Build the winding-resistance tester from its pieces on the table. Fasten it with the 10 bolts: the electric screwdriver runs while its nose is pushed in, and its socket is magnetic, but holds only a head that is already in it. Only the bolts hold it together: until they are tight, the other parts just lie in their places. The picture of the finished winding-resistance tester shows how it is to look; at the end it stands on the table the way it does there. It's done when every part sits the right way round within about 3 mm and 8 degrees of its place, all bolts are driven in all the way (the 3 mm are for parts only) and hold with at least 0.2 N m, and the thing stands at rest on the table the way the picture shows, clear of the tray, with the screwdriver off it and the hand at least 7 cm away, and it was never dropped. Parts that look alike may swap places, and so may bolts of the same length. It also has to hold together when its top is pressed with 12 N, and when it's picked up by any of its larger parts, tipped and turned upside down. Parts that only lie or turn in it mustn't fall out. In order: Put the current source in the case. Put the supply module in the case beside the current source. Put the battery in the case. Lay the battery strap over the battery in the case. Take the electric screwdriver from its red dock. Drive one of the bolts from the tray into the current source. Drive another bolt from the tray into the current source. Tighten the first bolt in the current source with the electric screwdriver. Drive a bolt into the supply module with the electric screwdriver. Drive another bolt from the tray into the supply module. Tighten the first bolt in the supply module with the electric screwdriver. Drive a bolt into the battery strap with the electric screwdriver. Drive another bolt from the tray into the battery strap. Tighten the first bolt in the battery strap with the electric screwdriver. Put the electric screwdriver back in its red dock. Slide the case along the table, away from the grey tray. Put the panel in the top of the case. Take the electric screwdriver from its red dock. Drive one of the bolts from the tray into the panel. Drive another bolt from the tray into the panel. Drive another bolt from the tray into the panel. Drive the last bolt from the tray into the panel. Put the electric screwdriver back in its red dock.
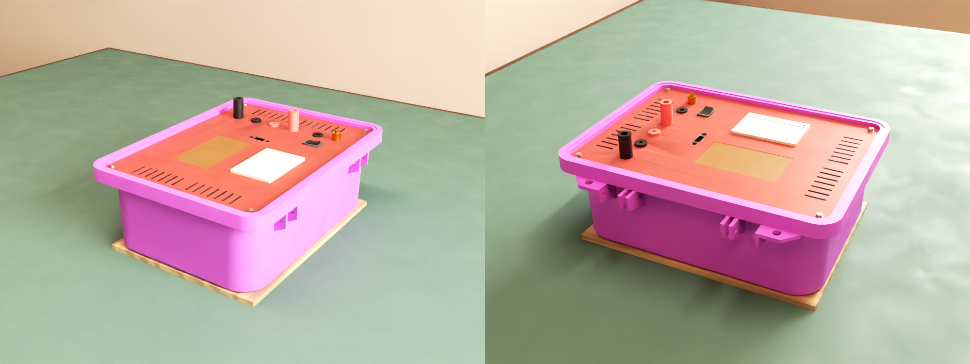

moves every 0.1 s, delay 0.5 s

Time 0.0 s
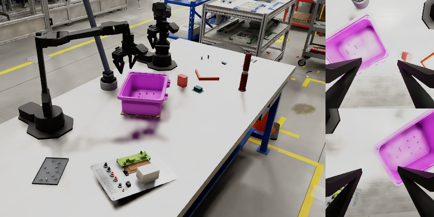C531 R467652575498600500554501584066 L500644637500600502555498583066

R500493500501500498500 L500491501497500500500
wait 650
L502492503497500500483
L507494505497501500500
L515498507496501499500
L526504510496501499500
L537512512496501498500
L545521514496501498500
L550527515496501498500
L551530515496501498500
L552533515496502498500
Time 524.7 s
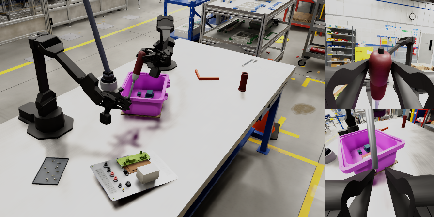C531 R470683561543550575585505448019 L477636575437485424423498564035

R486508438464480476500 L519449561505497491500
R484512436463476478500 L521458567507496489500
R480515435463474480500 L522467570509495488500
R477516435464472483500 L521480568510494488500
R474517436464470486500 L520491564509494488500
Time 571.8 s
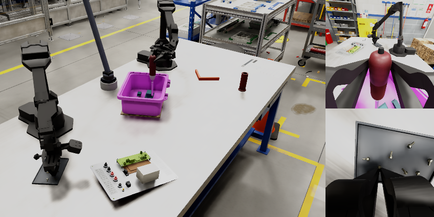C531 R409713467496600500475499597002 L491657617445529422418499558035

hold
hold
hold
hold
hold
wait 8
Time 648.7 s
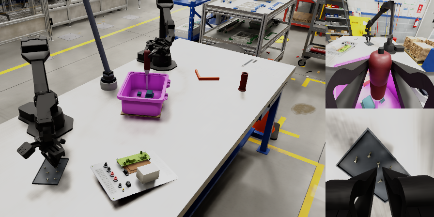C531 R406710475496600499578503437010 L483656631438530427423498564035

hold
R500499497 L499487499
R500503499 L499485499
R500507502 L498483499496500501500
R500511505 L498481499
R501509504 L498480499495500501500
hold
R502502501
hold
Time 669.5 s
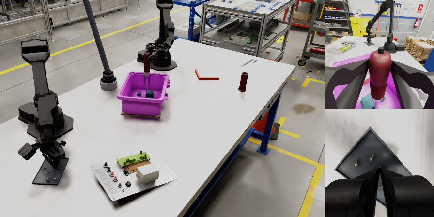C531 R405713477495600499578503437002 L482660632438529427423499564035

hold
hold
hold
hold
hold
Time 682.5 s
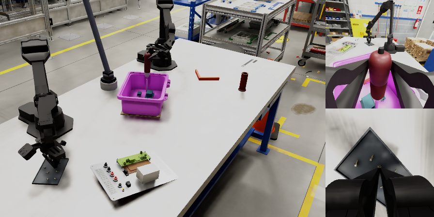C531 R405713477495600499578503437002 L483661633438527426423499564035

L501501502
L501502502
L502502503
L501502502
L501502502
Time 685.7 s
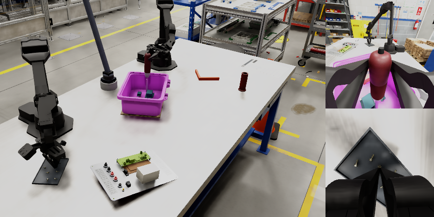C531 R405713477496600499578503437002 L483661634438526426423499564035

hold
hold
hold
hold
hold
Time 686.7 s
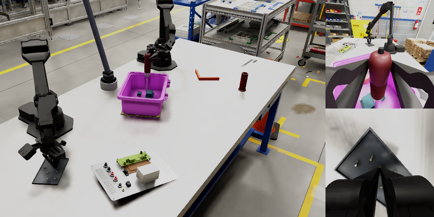C531 R405713477496600499578503437002 L483662634438526426423499564035

hold
hold
hold
hold
L500503502
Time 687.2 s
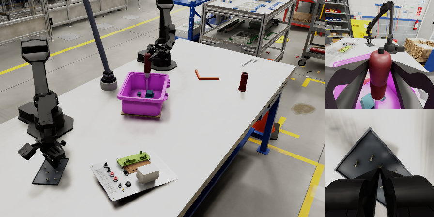C531 R405713477496600499578503437002 L483662634438526426423499564035

L500504502
L499505502
L499505503
L499506503
hold
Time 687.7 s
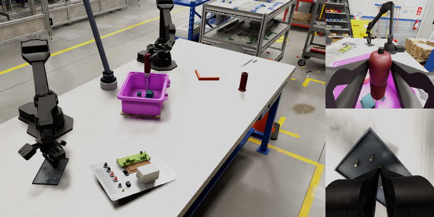C531 R405713477496600499578503437002 L483662634438526426423499564035

L498507503
hold
hold
hold
hold
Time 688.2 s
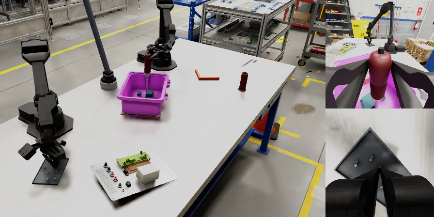C531 R405713477496600499578503437002 L483662634438525426423499564035

hold
hold
hold
hold
hold
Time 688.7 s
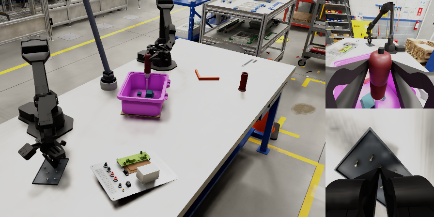C531 R405713477496600499578503437002 L483662634438525425423499564035

hold
hold
hold
hold
hold
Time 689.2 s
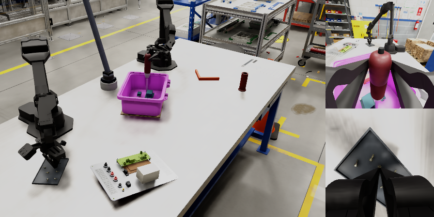C531 R405713477496600499578503437002 L483662634438525426423500564035

hold
hold
hold
hold
hold
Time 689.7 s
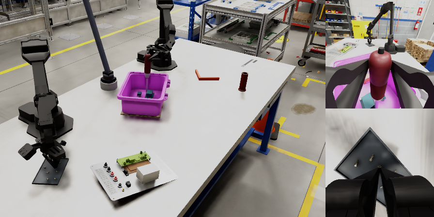C531 R405713477496600499578503437002 L483662634438525425423499564035

hold
hold
hold
hold
hold
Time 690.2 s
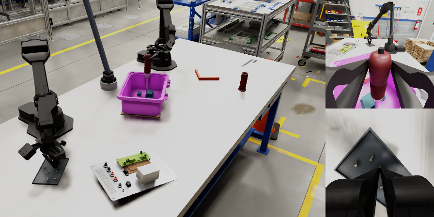C531 R405713477496600499578503437002 L483662634438525425423500564035

hold
hold
hold
hold
hold
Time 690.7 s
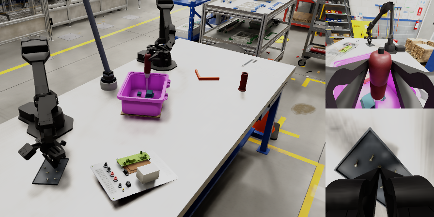C531 R405713477496600499578503437002 L483662634438525425423500564035

hold
hold
hold
hold
hold
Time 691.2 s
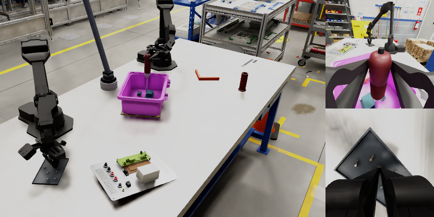C531 R405713477496600499578503437002 L483662634438525426423500564035

hold
hold
hold
hold
hold
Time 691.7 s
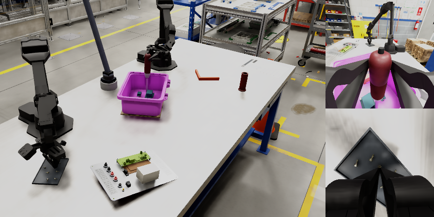C531 R405713477496600499578503437002 L483662634438525426423500564035

hold
hold
hold
hold
hold
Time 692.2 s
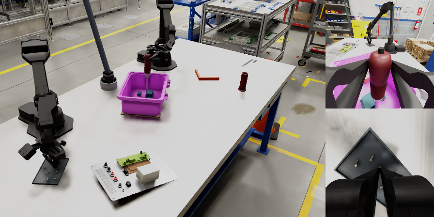C531 R405713477496600499578503437002 L483662634438525426423500564035

hold
hold
hold
hold
hold
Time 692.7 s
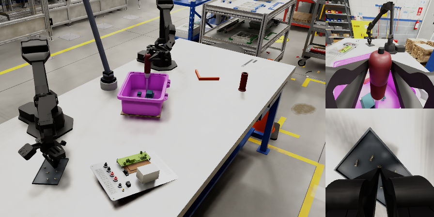C531 R405713477496600499578503437002 L483662634438525426423500564035

hold
hold
hold
hold
hold
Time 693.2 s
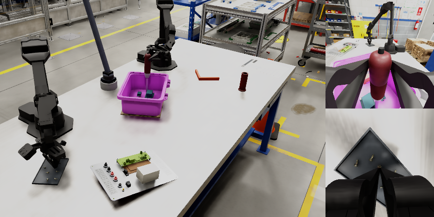C531 R405713477496600499578503437002 L483662634438525426423500564035

hold
hold
hold
hold
hold
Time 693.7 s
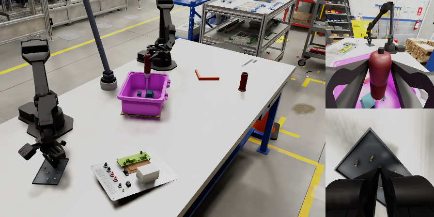C531 R405713477496600499578503437002 L483662634438525426423500564035

hold
hold
hold
hold
hold
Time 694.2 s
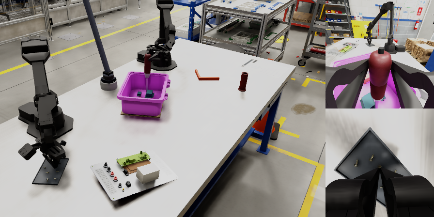C531 R405713477496600499578503437002 L483662634438525426423500564035

hold
hold
hold
hold
hold
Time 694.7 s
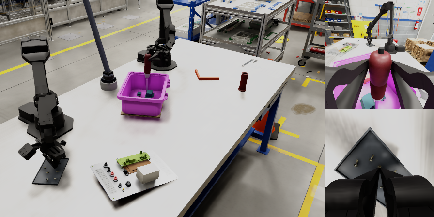C531 R405713477496600499578503437002 L483662634438525426423500564035

hold
hold
hold
hold
hold
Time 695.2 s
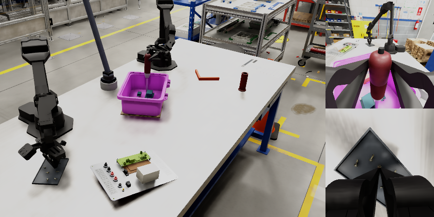C531 R405713477496600499578503437002 L483662634438525426423500564035

hold
hold
hold
hold
hold
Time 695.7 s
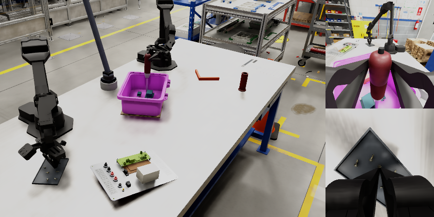C531 R405713477496600499578503437002 L483662634438525426423500564035

hold
hold
hold
hold
hold
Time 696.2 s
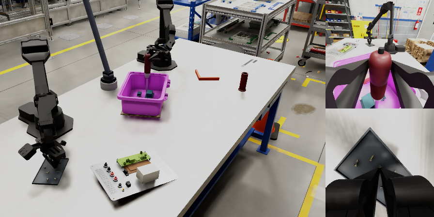C531 R405713477496600499578503437002 L483662634438525426423500564035

hold
hold
hold
hold
hold
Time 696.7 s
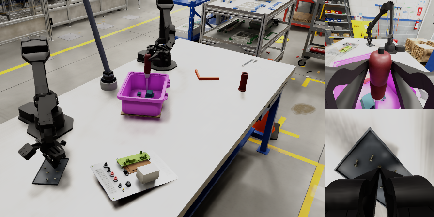C531 R405713477496600499578503437002 L483662634438525426423500564035

hold
hold
hold
hold
hold
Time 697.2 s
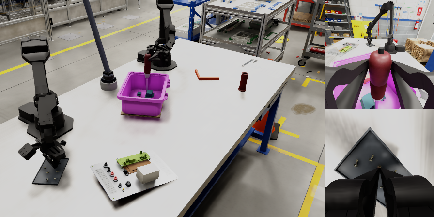C531 R405713477496600499578503437002 L483662634438525426423500564035

R504496498499500499500 L499500501500500499500
R502489495498500499500 L499486500497500500500
R501481493497500499500 L499474499494500500500
R500477492 L499471498493500501500
R500475490 L499469497
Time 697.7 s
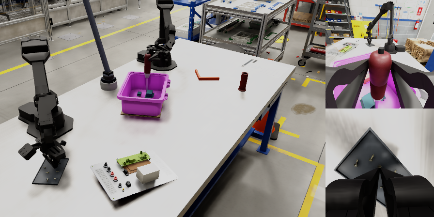C531 R405713477496600499578503437002 L483662634438525426423500564035

L499465497
L500460496
L502455494493499501500
L506457489494498500500
L510461480496496499500
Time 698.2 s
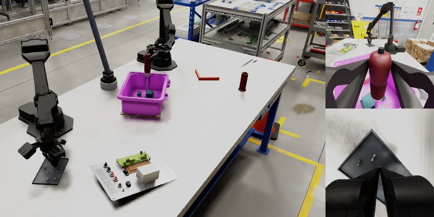C531 R405711477495600499578503437002 L483662634438525425423500564035

R501490492 L514466471498495499500
L517471463499495498500
L518480460500495498500
L518485462499495498500
L517490467498495499500
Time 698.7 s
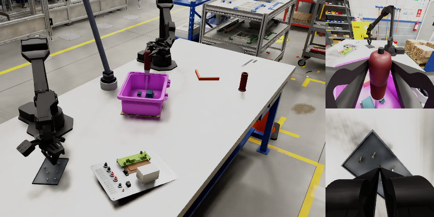C531 R405709477495600499578503437002 L483657633438524425423499563035

L513497477498496500500
L509502486498498500500
L505500492
L503495494
L503494496
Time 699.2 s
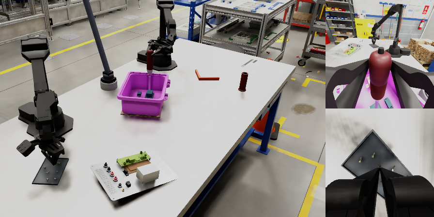C531 R405709477495600499578503437002 L488652621443529423419499559035

L503494497498499500500
hold
hold
L502488498
hold
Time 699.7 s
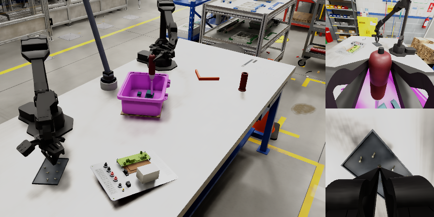C531 R405709477495600499578503437002 L490656616445530422418499557035

hold
hold
hold
hold
hold
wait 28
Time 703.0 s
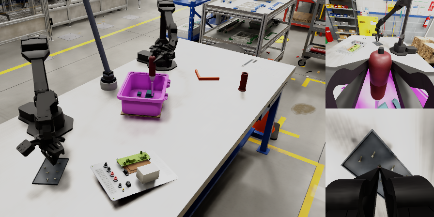C531 R405708477495600499578503437002 L490658616446531422418499557035

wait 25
L501489499
L501493499
L501495499
hold
hold
hold
hold
hold
hold
hold
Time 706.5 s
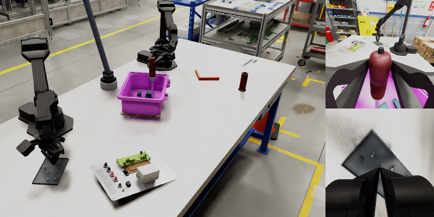C531 R405708477495600499578503437002 L491659616446531422418499557035

hold
hold
L501490500
hold
hold
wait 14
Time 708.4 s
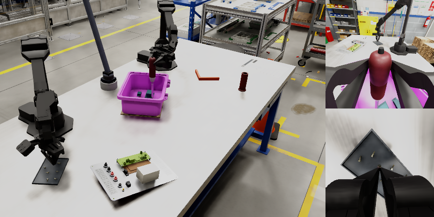C531 R405708476495600499578503437002 L491660616446531422417499557035

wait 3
L502489499
hold
L502490498
hold
L502490498
L503490499
L503491500
L503492501
hold
L502493501
L501494501
hold
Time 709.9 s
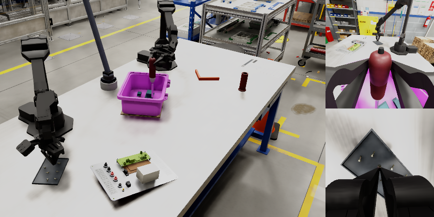C531 R405708476495600499578503437002 L491661616446531422418499557035

hold
hold
hold
hold
hold
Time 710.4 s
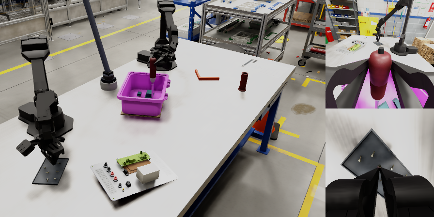C531 R405708476495600499578503437002 L491661616446530421417498556035

hold
hold
hold
hold
L501493501
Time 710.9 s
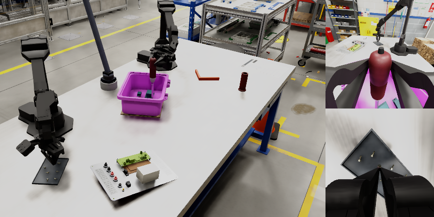C531 R405708476495600499578503437002 L491661616446530421417498556035

L501492502
L501491502
L501490503
L501489503
hold
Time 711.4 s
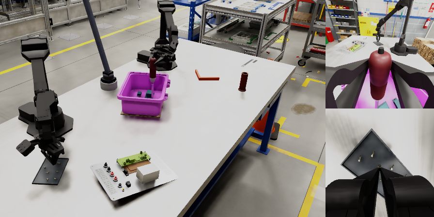C531 R405708476495600498578503437002 L491661616446530421417498556035

hold
hold
hold
hold
hold
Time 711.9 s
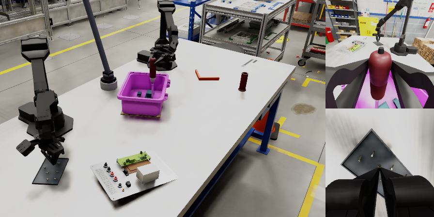C531 R405708476495600498578503437002 L491661616446530421417499556035

hold
hold
hold
hold
hold
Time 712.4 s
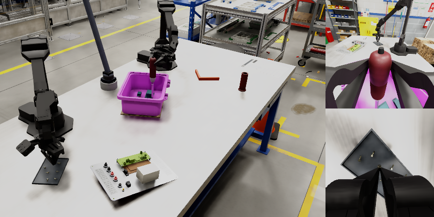C531 R405708476495600498578503437002 L491661616446530421417499556035

hold
hold
hold
hold
hold
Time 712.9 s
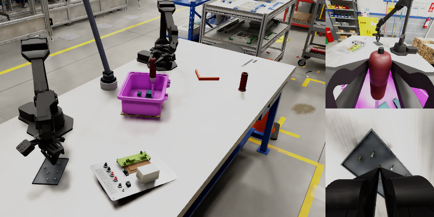C531 R405708476495600498578503437002 L491661616446530421417499556035

hold
hold
hold
hold
hold
